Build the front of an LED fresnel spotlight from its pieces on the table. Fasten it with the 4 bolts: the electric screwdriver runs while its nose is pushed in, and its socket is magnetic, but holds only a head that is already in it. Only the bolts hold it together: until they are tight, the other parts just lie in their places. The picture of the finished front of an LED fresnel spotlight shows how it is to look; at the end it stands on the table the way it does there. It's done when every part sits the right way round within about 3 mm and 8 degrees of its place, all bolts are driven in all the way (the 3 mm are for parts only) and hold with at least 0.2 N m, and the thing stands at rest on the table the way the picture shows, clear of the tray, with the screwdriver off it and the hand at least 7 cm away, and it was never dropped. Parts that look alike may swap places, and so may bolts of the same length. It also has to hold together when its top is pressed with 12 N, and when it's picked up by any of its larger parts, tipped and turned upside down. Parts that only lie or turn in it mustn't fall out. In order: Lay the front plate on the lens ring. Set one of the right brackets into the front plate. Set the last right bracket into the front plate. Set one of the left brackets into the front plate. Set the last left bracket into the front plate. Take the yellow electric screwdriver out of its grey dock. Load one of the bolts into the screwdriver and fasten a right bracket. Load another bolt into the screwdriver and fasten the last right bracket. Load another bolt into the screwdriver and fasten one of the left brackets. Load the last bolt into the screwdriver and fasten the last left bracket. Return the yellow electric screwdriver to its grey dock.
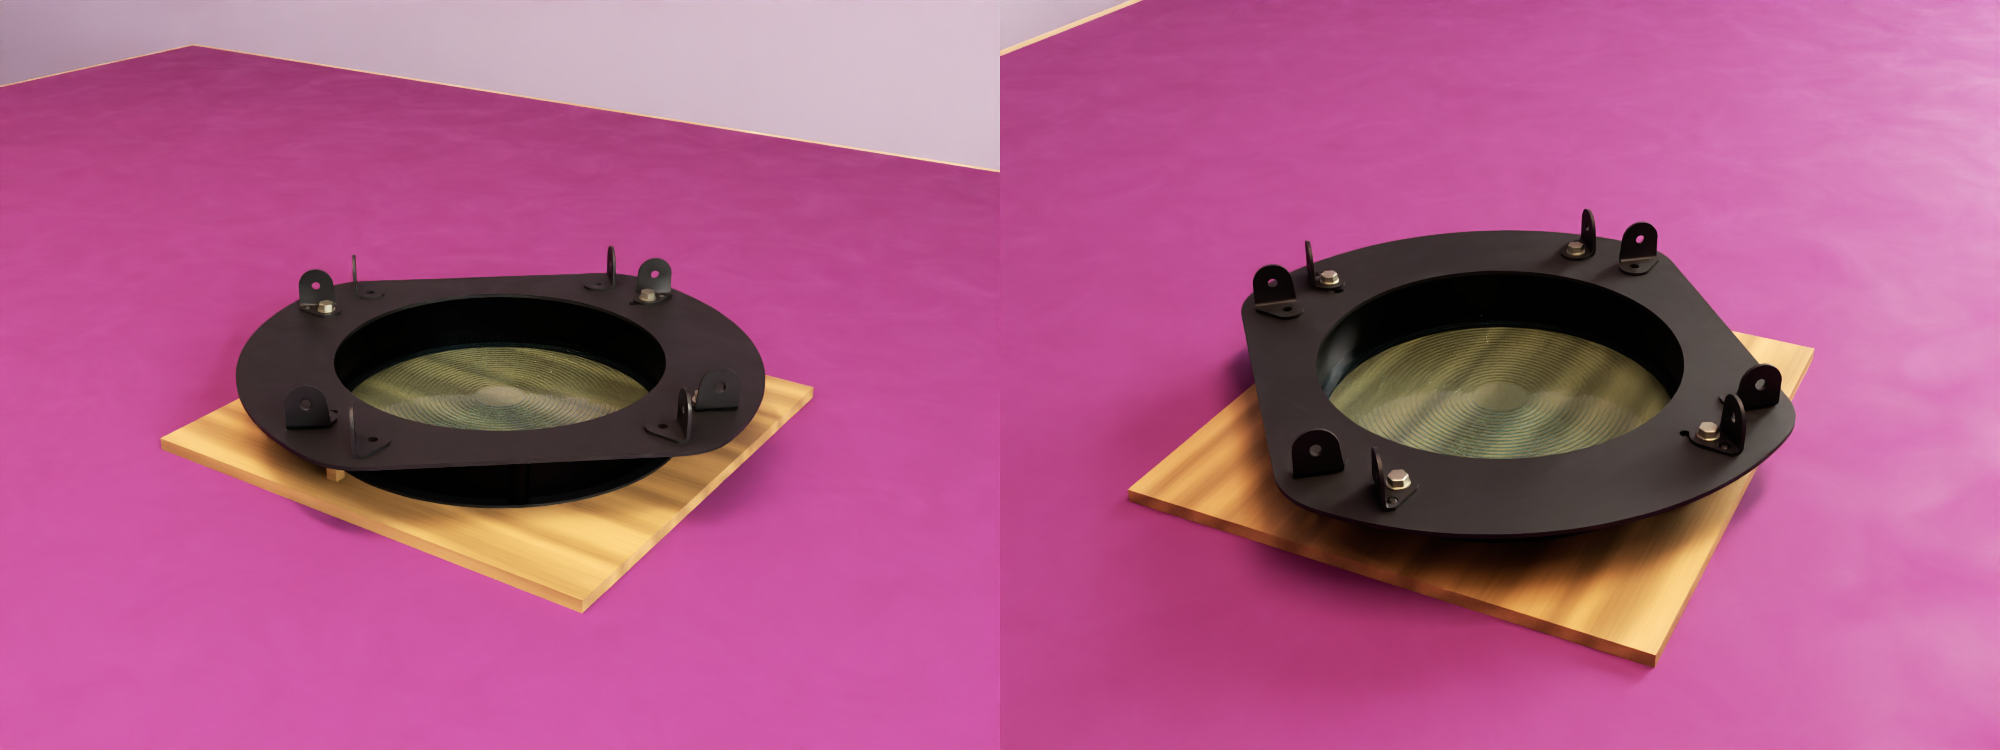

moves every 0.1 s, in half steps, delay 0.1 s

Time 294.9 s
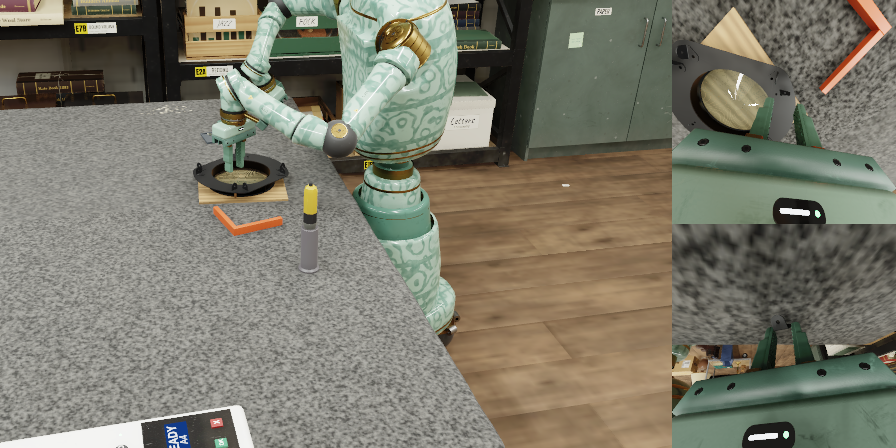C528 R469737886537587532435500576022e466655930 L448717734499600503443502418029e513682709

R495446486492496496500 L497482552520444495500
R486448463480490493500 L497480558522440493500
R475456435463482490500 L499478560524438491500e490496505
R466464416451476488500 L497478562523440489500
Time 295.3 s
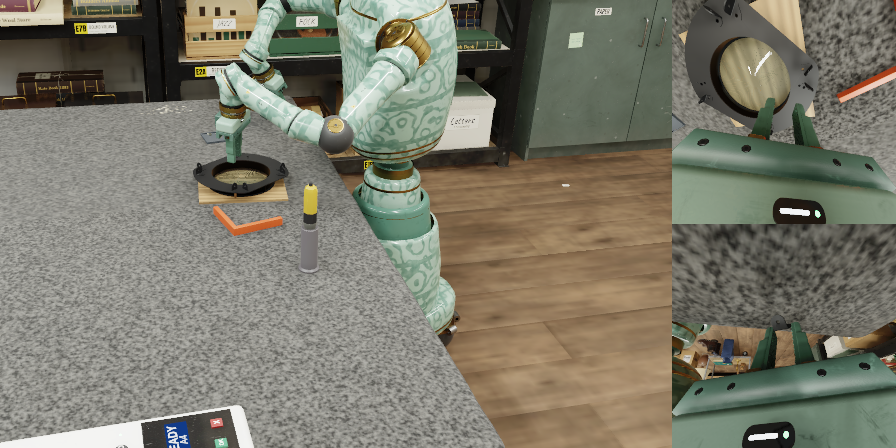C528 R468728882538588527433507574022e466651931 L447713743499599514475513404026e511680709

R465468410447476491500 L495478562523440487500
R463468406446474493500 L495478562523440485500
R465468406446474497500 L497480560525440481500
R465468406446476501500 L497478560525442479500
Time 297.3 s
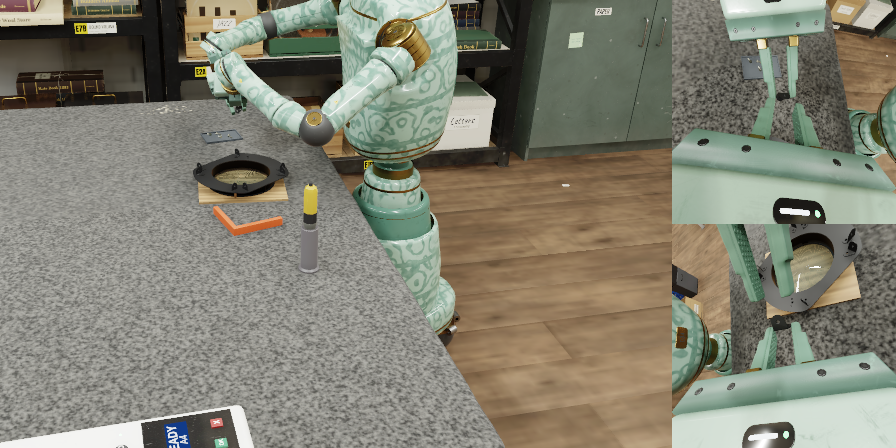C528 R442706809538567436407527473022e455668908 L442698803499568573600495506026e500682722

hold
hold
hold
hold
hold
hold
hold
hold
L502498500
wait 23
L502500500502498500500
L502502504506492498500
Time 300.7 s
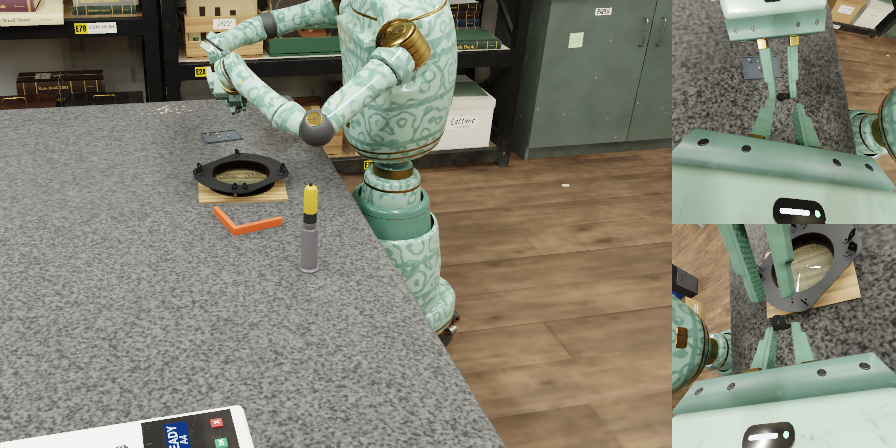C528 R442706809538567436407527473022e455668908 L442698803498568573600496506026e500682722

L502506508512484495500
L501510514512484495500
L499516520508488498500
L497516522504494498500e507524518
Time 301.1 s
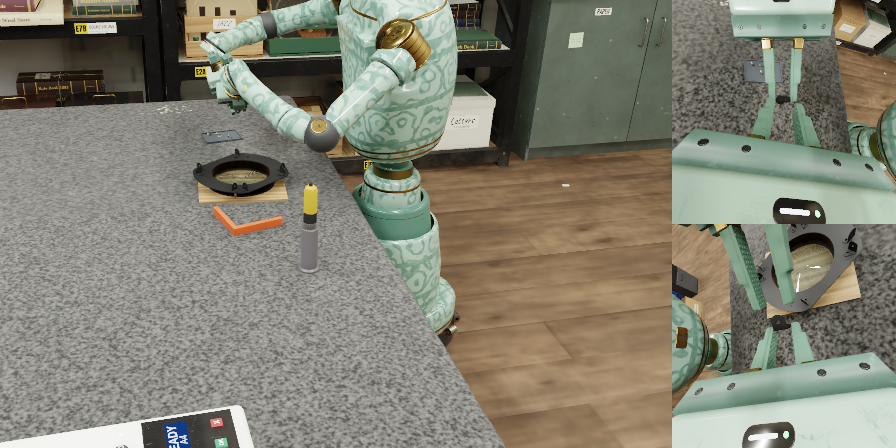C528 R442706808538567436407527473022e455668908 L442700805493563578598492516026e503686722

L499514518
L501510512
L501506510
hold
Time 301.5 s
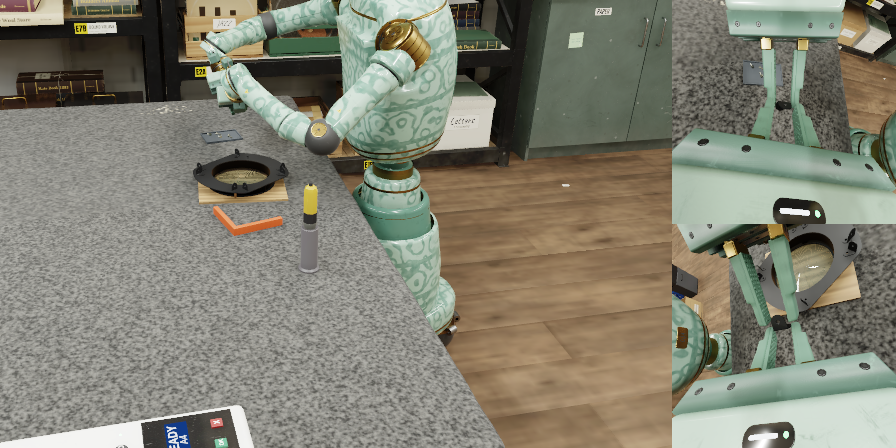C528 R442706809538567436407527473022e455668908 L441703808492562578598491517026e504689725

hold
L500500500500500500474
hold
hold
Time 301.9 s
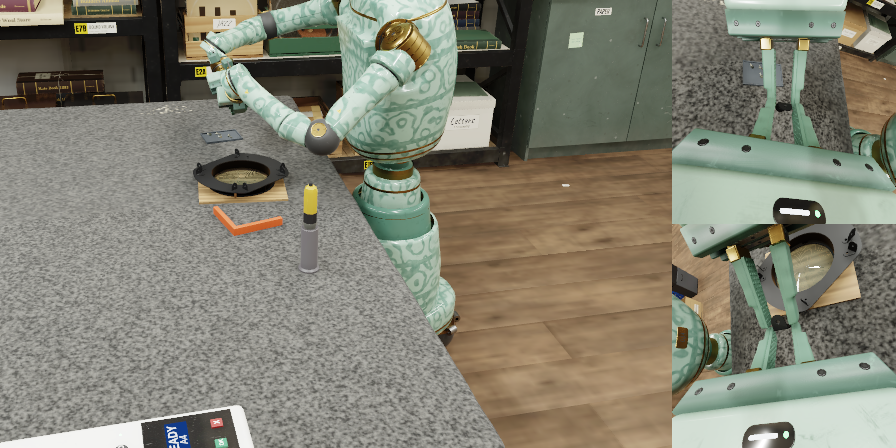C528 R442706809538567436407527473022e455668908 L441703809492562578598491517018e504689726

hold
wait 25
R502500500498500500514
R502500500498500500508
hold
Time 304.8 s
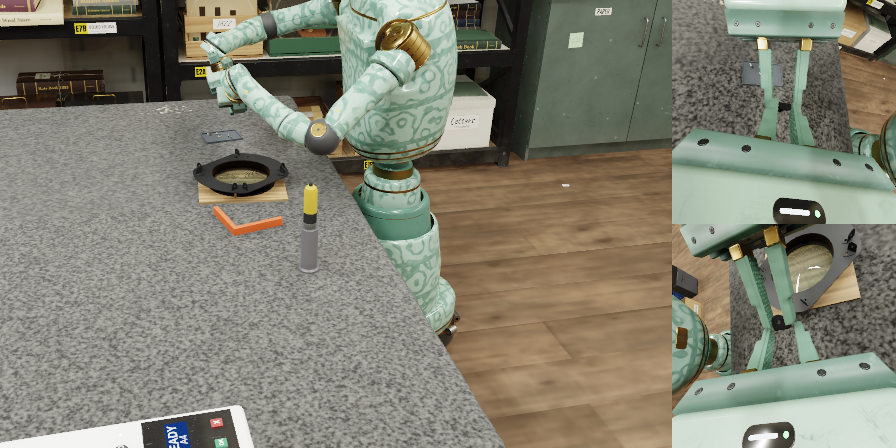C528 R442706808538566435407527473035e455668908 L441703808492562578598491517017e504689726

hold
R500496504
R496492508
R493484514
